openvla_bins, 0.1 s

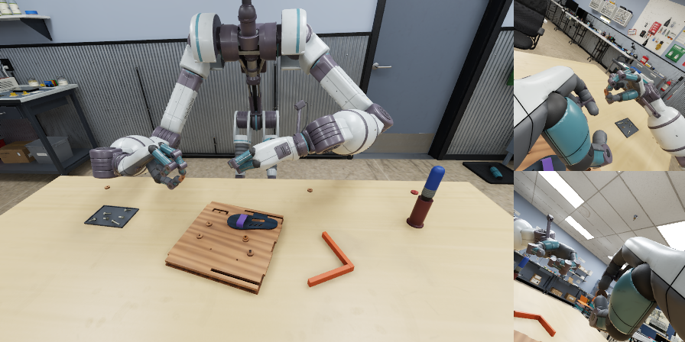R -197 21 604, 81 59 -4, 44 -65 -62, 4, tips 24 41 133, 27 76 135, 9 55 80. L -56 -31 659, -77 18 62, 52 -39 76, 16, tips 24 -32 133, 26 -84 136, 9 -54 92. Base. Camera 550, -3 -85 -52

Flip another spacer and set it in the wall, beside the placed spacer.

131 137 129 133 122 138 0 128 128 128 128 128 128 128 128 128 142 130 138 120 136 121 36 128 128 128 128 128 128 128 128 128 128 128 128
